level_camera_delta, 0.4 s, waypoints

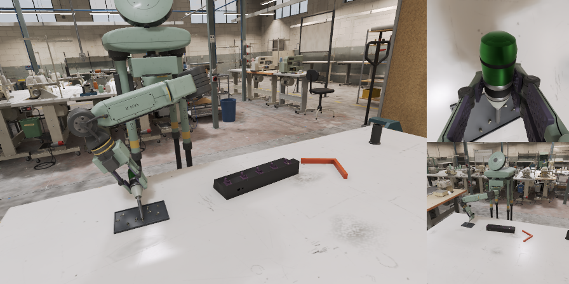R -263 368 664, 36 91 22, 90 -40 15, 37. Base. Camera 429, -2 34 94, 100 6 0

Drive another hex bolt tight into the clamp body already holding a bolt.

R503500491500500500484 B500500500
